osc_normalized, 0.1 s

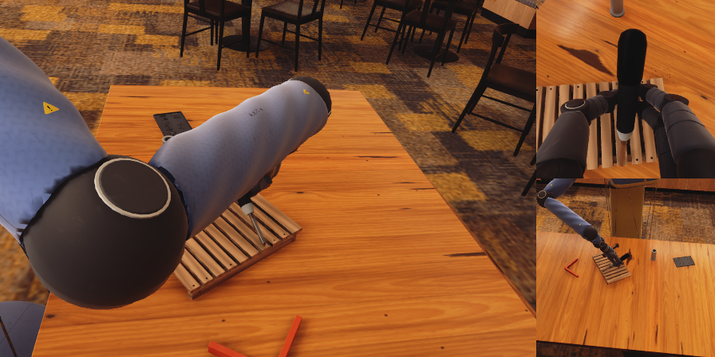R 656 -278 100, -3 52 -85, 100 6 0, 6, tips 0 -15 176, 15 14 178, -15 13 179. Base. Camera 274 -962 708, 46 67 -58, 86 -50 10

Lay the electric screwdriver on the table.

[0.004, 0.013, -0.028, -0.059, -0.005, 0.002, 0.95, 0.000, 0.000, 0.000, 0.000, 0.000, 0.000, 0.000, 0.000, 0.000, 0.000, 0.000, 0.000]
